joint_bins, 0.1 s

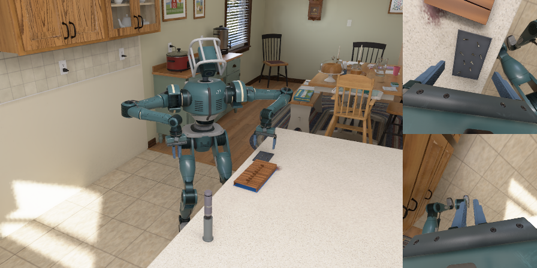R joints 93 60 -97 117 -91 86 50, 400 -249 132, 0 0 -100, 12 -99 0, 17. L joints 41 87 -56 137 -102 82 10, 284 323 87, 0 -1 -100, -65 -76 1, 110. Torso joints 342. Base. Camera 2104 -468 985, -90 19 -39, 21 98 0

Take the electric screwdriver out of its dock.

128 128 128 128 128 128 128 39 128 128 128 128 128 128 128 255 128 129 126 129
